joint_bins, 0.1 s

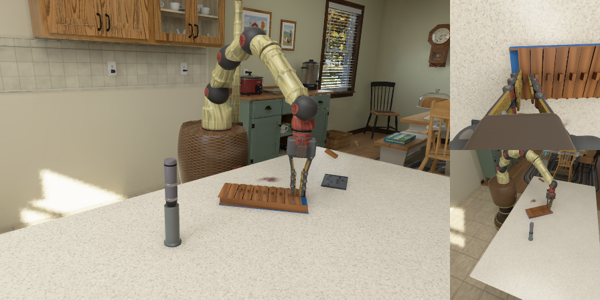R joints 16 38 25 65 0 52 35, 715 -200 59, 0 0 -100, -78 -62 0, 14. Torso joints 154. Base. Camera 1307 -1064 474, -72 64 -27, 66 75 2

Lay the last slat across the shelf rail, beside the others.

125 121 130 134 128 127 118 27 128 128 128 128
